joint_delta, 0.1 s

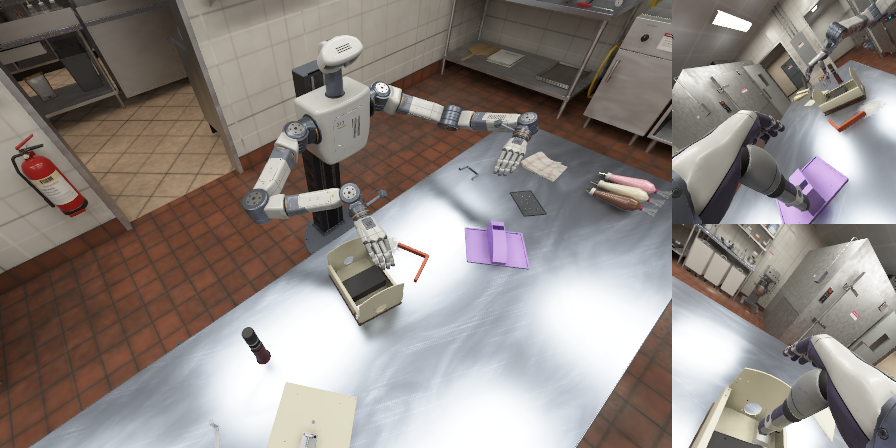R joints 70 60 -67 113 23 -72 70, 646 -306 217, 46 -12 -88, 85 -21 48, 96, tips 15 -9 124, 21 101 126, 4 102 125, -12 103 122, -28 102 104. L joints 65 41 -31 49 117 -89 -72, 660 302 229, 15 -55 -82, -22 79 -57, 96, tips 15 9 124, 21 -102 125, 4 -102 126, -12 -102 122, -27 -99 105. Torso joints 605. Base. Camera 1060 -758 1075, -54 38 -75, 63 78 -7

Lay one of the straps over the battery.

R497486492505428499534501t500499500i500501500m500500500r500500500l500499500 L500501500502500500501500t500500500i500500500m500500500l499497498
